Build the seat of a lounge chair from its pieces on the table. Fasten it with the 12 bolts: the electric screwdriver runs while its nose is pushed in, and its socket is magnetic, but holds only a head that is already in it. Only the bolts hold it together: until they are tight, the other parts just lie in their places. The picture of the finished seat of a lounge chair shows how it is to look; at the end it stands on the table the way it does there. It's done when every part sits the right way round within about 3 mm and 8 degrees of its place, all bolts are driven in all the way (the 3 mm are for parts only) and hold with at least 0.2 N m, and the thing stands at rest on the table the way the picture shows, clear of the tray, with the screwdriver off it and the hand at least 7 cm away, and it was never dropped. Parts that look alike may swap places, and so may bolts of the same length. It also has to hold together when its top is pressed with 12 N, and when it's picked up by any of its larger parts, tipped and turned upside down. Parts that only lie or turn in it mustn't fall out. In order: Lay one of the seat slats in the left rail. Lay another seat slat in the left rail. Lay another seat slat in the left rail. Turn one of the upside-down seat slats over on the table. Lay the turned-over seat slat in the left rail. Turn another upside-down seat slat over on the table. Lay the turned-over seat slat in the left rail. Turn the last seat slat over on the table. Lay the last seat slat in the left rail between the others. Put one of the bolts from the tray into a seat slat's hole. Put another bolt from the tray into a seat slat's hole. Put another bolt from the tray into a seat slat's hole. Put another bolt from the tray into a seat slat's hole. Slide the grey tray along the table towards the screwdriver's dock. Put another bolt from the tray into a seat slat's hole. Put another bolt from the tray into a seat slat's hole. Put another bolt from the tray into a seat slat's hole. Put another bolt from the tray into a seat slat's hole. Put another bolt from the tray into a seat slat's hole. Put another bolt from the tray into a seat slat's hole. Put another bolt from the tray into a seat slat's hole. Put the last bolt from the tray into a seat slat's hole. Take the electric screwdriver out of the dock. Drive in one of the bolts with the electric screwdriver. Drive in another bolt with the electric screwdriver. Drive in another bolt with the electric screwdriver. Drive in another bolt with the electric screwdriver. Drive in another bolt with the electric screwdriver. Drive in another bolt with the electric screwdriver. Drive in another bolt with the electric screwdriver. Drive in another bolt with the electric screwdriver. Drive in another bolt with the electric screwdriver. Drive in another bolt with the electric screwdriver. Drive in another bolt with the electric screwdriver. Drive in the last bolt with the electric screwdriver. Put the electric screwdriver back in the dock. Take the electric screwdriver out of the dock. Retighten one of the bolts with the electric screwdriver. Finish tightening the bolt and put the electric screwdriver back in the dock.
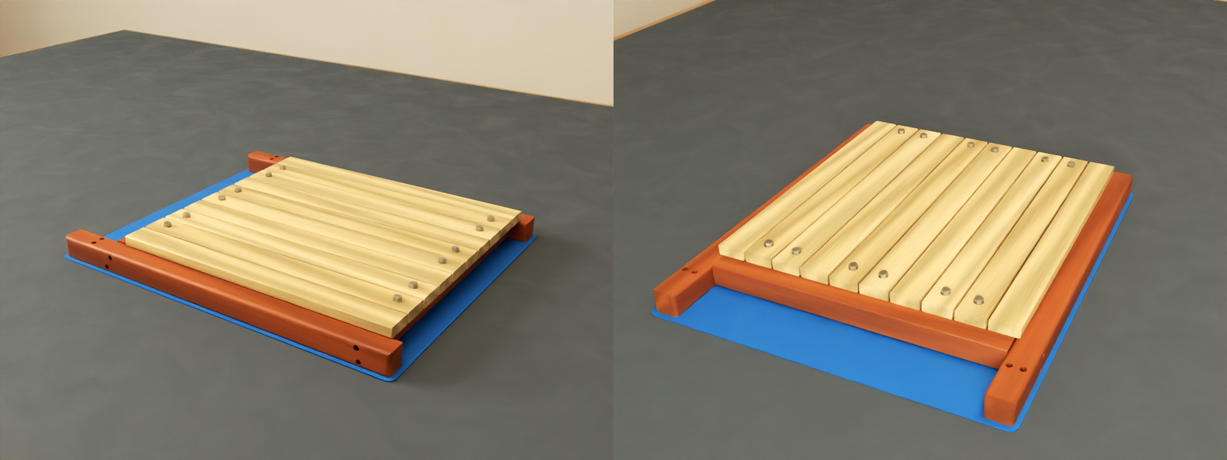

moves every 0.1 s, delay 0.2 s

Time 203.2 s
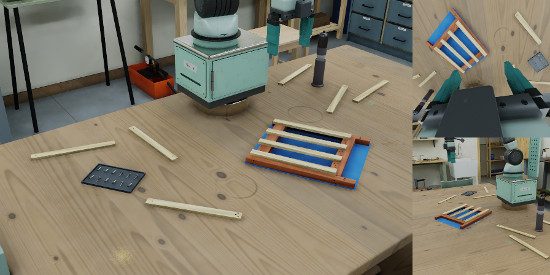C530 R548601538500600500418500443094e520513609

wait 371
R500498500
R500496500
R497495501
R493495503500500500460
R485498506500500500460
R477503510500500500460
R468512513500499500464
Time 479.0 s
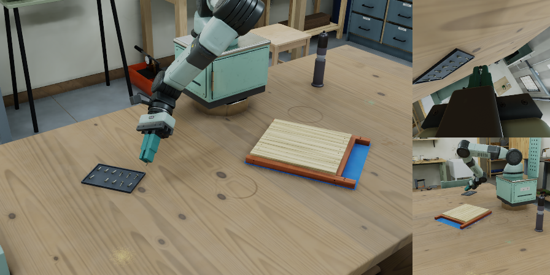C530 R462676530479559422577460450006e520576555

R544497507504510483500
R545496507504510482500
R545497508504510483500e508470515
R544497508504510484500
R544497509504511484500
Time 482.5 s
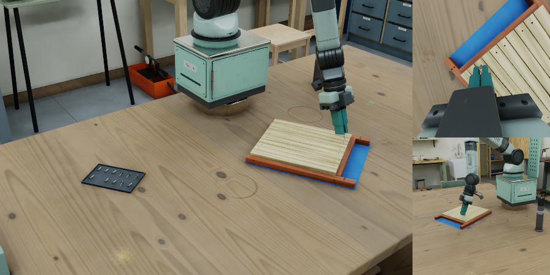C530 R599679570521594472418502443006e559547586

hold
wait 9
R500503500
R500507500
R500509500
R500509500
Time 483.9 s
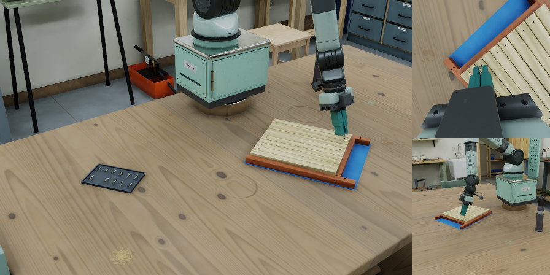C530 R599680570521594472418502443006e559548586

R500507500
hold
R500501500
R500501501
R500502500
hold
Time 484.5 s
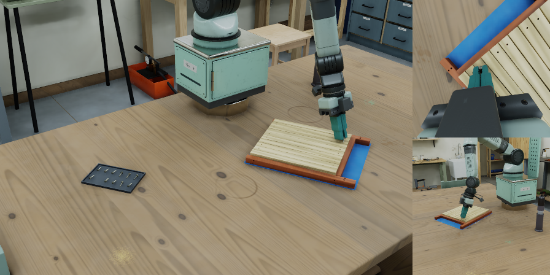C530 R599683570521594472418502443006e560551584

R500501499
R500501499
R500502500
hold
hold
hold
R500501500
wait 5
Re523494529
R500501500500500500514
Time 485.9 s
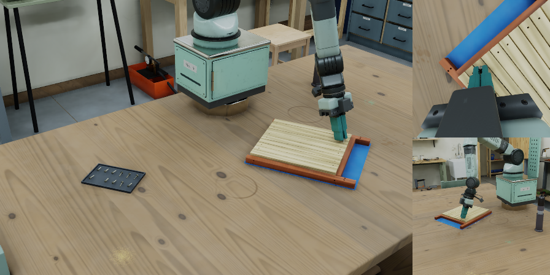C530 R599684570521594472418502443006e560552584

R500501500500500500506
hold
hold
hold
hold
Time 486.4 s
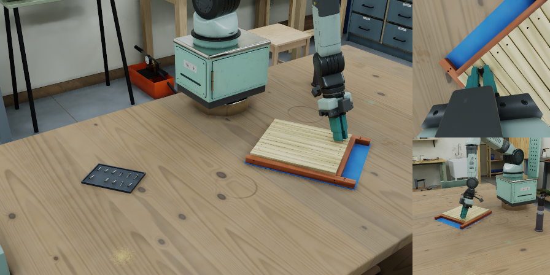C530 R599684570522594472418502443012e565550590

hold
hold
hold
hold
hold
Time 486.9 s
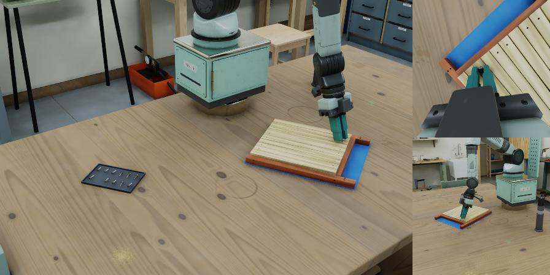C530 R599684570521594472418502443012e565550590

hold
hold
hold
hold
hold
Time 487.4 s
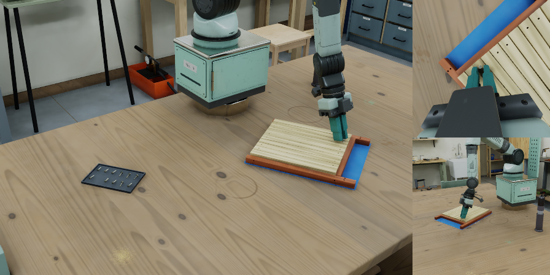C530 R599684570521594472418502443012e565550591

hold
hold
hold
hold
hold
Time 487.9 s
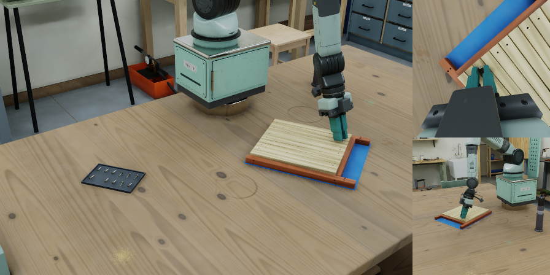C530 R599684570521594472418502443012e565550591

hold
hold
hold
hold
hold
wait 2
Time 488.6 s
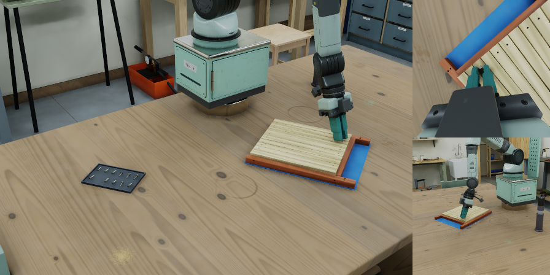C530 R599684570521594472418502443012e565550591

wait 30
R500499500
R500496500
R499492498500499500500
R496488495499497501500
R491486490498494502500
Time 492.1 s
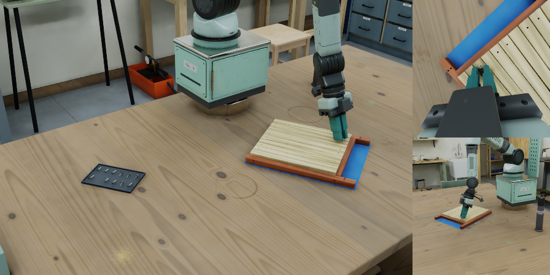C530 R599683570522594472418502443012e565549591

R485485486498491503520
R476487480497487504500
R467488475496484505500
R459491474496482505500
R455494476496481506500
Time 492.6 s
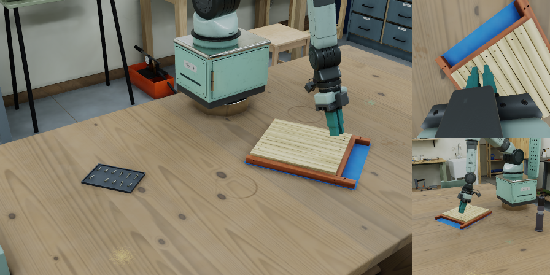C530 R593676565521594472426497433016e559543591

R452497478495481506500
R451498481495481506500
R449499483496481506500
R451499485496482506500
R451499487496482505500
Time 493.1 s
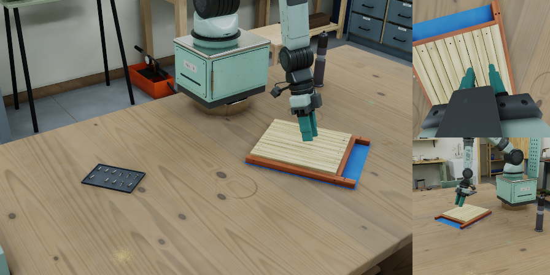C530 R570673553521594472453485413032e541539581

R451500488496482505500
R451500489495483506500e463499490
R454500491494484507500
R454501492493485508500
R455501492491486509500
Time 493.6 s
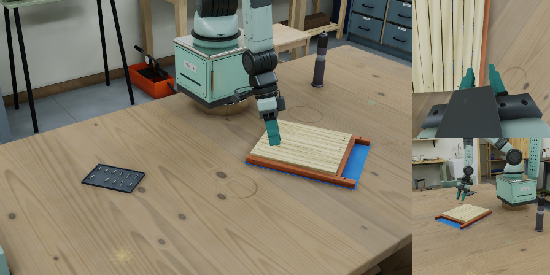C530 R542673546521594472489473404032e518538574

R456500491490487510500
R457500492489487512500
R458500493488488512500
R458501493488488513500
R460501493489489513500
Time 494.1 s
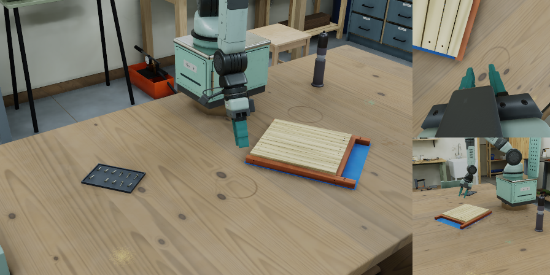C530 R519673543513591461519459411032e517539572

R460501494489489514500e504515489
R459500494489490514500
R460501494490491514500
R461502495490490514500
R461502495491490514500
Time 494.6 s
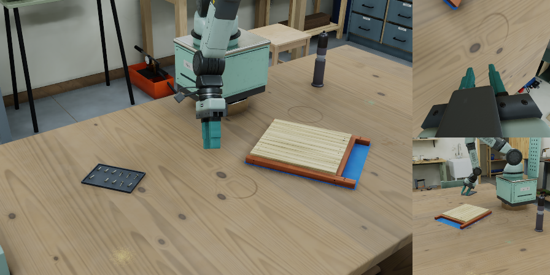C530 R500673540502584446544451425032e518545568

R461502496491491515500
R460502496491491516500
R460502496491492516500
R460501496491492516500
R459502497491492517500
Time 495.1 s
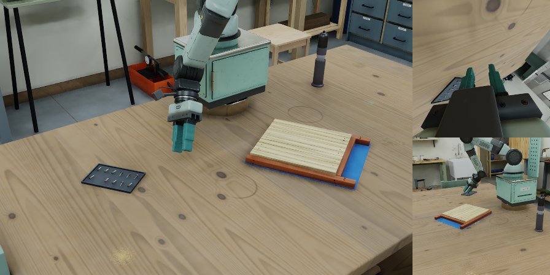C530 R477674538491573432570456444032e516561559

R460503497492492517500e485536487
R461503496492493517500
R461504496493493518500
R463505496494494518500
R466506496495494517500
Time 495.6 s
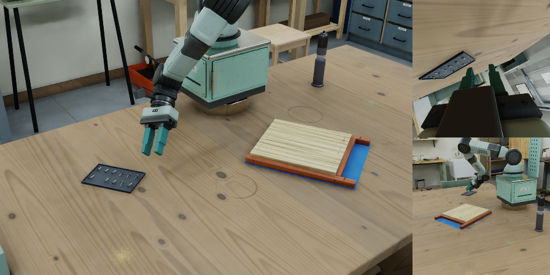C530 R459675536482560422586471459032e511576554

R470508497496494515500
R475510497498495512500
R482511498499496509500
R488510499500497506500e491515500
R494507500
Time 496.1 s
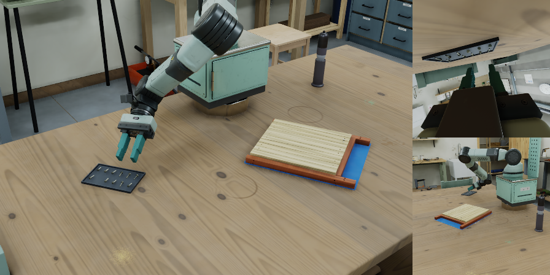C530 R441680534476548416596496471032e504597551

R497504500
R499502500
hold
hold
hold
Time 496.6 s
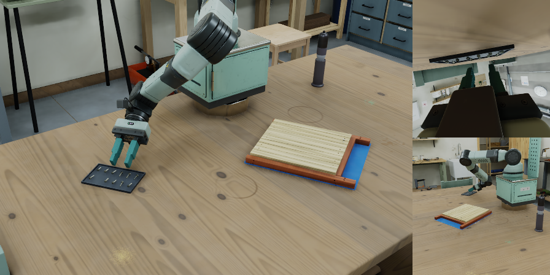C530 R439682534476547415596500473032e502599551

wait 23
R500500500500500500479
hold
hold
hold
R500501500
R500504499
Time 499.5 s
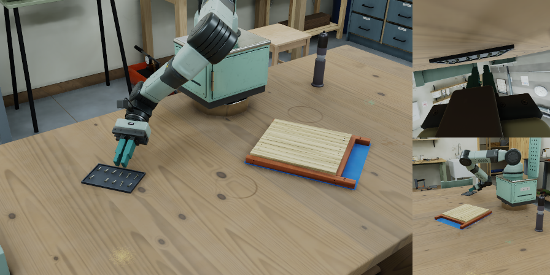C530 R439682534476547415596500473011e502599551

R500507499
R499510500
R499510501
R500509500
R501507499
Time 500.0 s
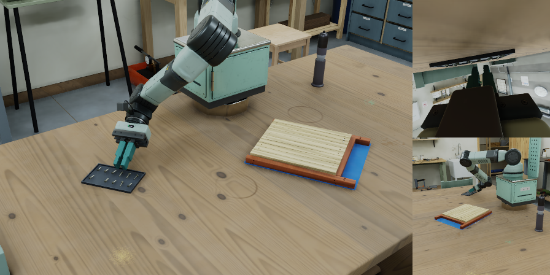C530 R439685534476547415596500473011e501601551

R500505500
R500503500
R500501500
hold
R500500500500500500489
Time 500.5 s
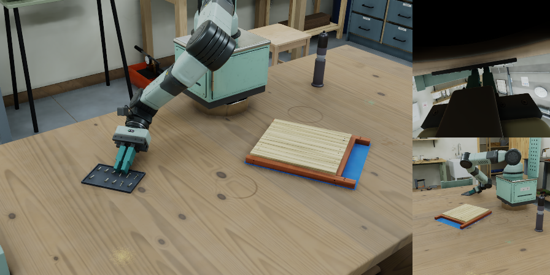C530 R438688534476547415596500473011e501604551

hold
hold
hold
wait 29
R500498500
R501495500
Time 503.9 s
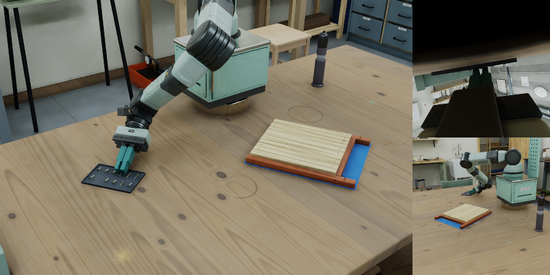C530 R439688534476547415596500473006e501604551

R504491499500501498500
R510488498501502495500
R517486497502503492500
R526486496502504489500
R535486495503506486500e517460503
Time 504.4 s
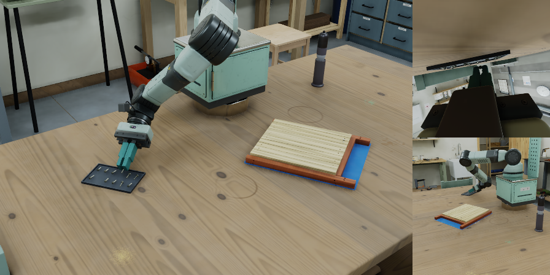C530 R441684534477549416596496471006e503600551

R543488495504507484500
R547490496504507483500
R549493498504508482500
R550493500505509482500
R551494502505509483500e517461514
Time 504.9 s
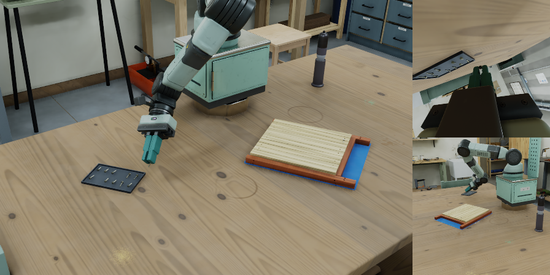C530 R461678531481558421587473460006e513580553

R550494504505509483500
R549495506505509484500
R550495506505509484500
R552495507506510483500
R550496508506511484500
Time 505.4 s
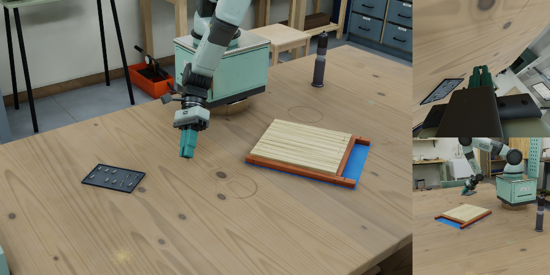C530 R490675533489570429565451442006e524558562

R552497510507511484500
R551497511507511485500e510479517
R550497512507511485500
R550497512507511485500
R549498513507511486500
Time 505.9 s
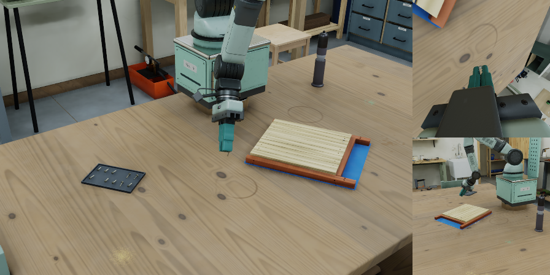C530 R514673537496578438540444427006e530548569

R550498514507512486500
R549498515507512487500
R551498516508513486500e509491512
R550499517508513487500
R550499519509513487500
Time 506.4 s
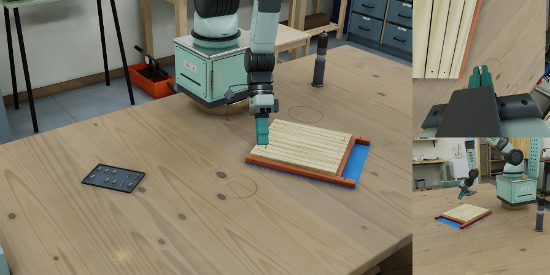C530 R540672544504585448509448415006e537541577

R549499520509512488500
R548499520509513488500
R546501520509513489500e509501505
R545502520509513489500
R545502522510513489500
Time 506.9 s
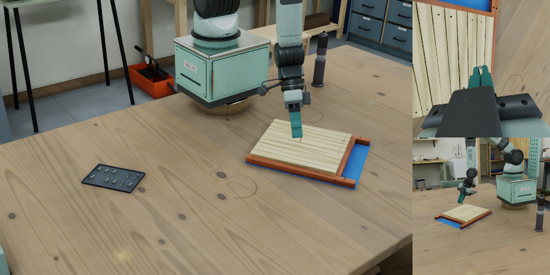C530 R567672554513591460475464410006e544539583

R546502525510513489500
R543502526510514490500
R542504527511514490500
R537506526510513491500
R529508522509511492500
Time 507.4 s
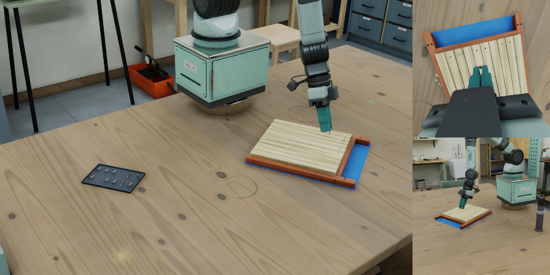C530 R590673567522593472448487416006e551541586

R523510518507509494500
R515510512505506496500e501515488
R509509508503504497500
R504507504
R501505501
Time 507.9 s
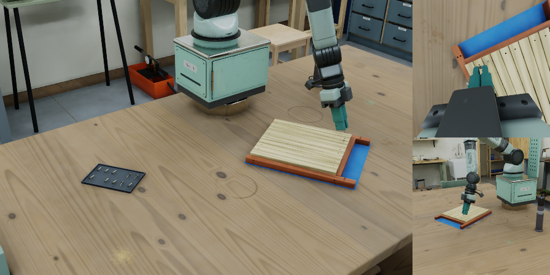C530 R601677575527594478436501423006e554546583

hold
hold
R500500500
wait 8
R500501500
R500504500
R500507500
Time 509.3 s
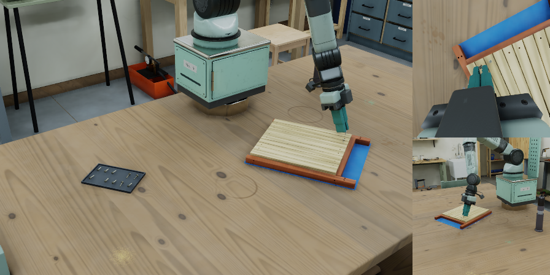C530 R601679575528594479435502424006e553549580

R500509500
R500508500
R500505500
R501502500
R501502500
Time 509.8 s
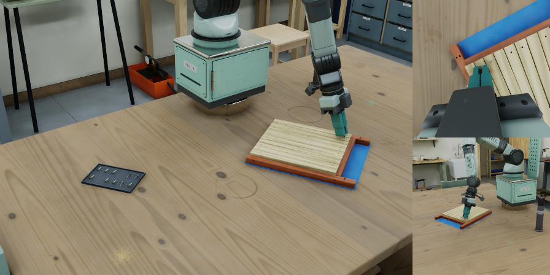C530 R601683575528594479435502424006e554553578

hold
R499502500
hold
R500502499
hold
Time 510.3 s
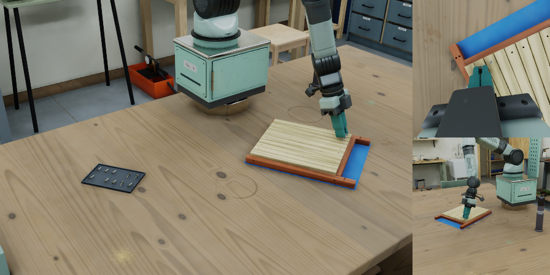C530 R601684575528594479435502424006e554553578

R501502500
hold
hold
R500501500
hold
hold
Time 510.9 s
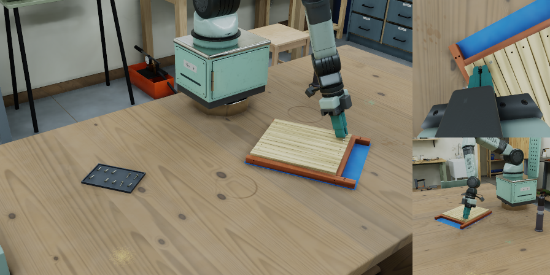C530 R601684575528594479435502424006e555554578

hold
hold
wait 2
Re526489531
R500501500500500500514
R500501500500500500506
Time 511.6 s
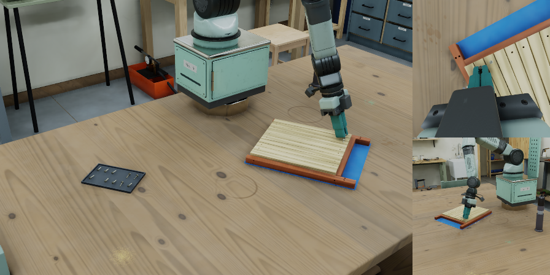C530 R601684575528594479435502424006e554554578

hold
hold
hold
hold
hold
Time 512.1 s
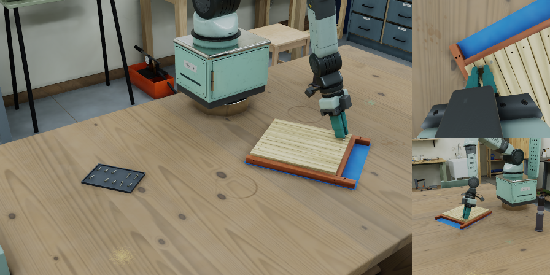C530 R601684575529593479436503424012e561551585

hold
hold
hold
hold
hold
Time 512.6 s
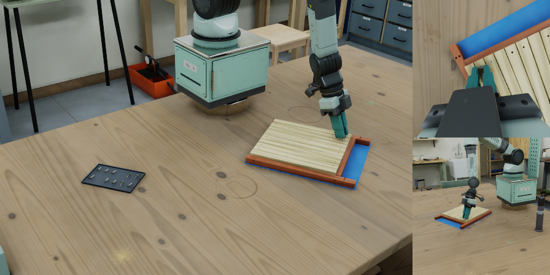C530 R601684575529593479435502424012e561551585

hold
hold
hold
hold
hold
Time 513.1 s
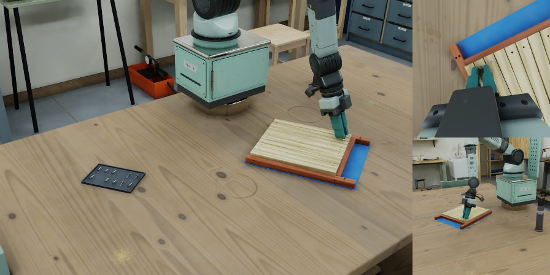C530 R601684575529593479435502424012e561551585

hold
hold
hold
hold
hold
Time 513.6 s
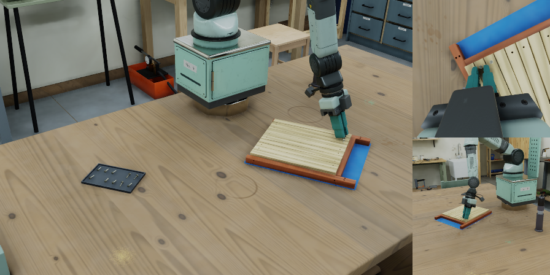C530 R601684575529593479435502424012e561551585

hold
hold
hold
hold
hold
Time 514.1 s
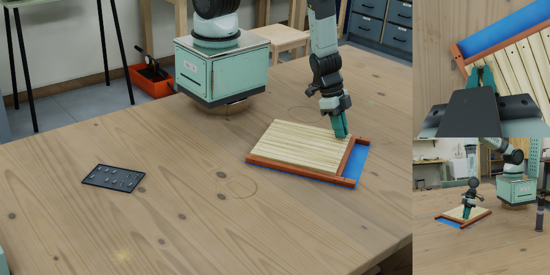C530 R601684575529593479435502424012e561551585

hold
hold
hold
hold
hold
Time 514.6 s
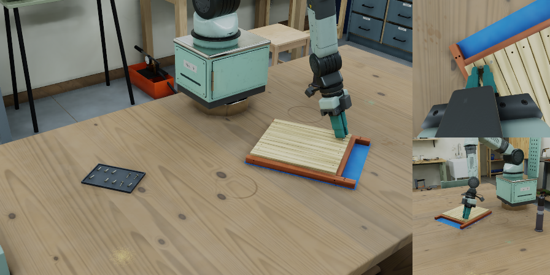C530 R601684575529593479435502424012e561551585

hold
hold
hold
hold
hold
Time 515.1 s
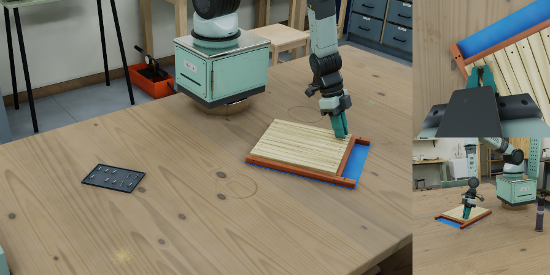C530 R601684575529593479435502424012e561551585

hold
hold
hold
hold
hold
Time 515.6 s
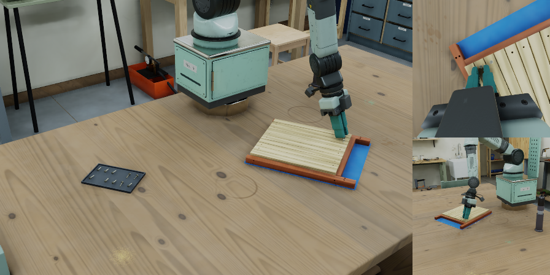C530 R601684575529593479435502424012e561551585

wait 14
R500499500
R499497499
R498492498
R496488496499500501500
R491486492498499501500
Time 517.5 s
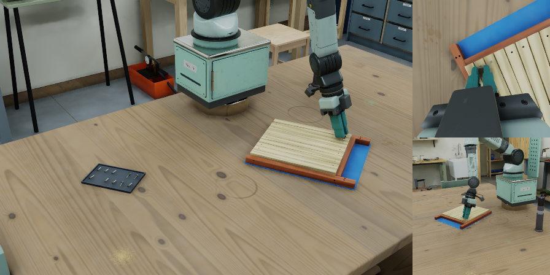C530 R601683575529593479435502424012e560550585

R485486487497497502520
R475487480495494504500
R468488475493491506500
R463492474491488507500
R460494473490486508500
